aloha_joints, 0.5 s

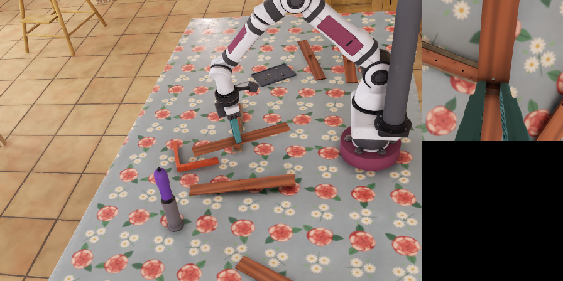R joints -6 37 102 -15 52 -34, 392 36 74, -7 -2 -100, -45 89 1, 17. Camera 111 1071 959, 26 -73 -64, -97 -22 -14
[-0.103, 0.654, 1.782, -0.262, 0.902, -0.588, 0.21]

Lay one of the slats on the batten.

[0.014, 0.780, 1.661, -0.264, 0.903, -0.402, 0.00]
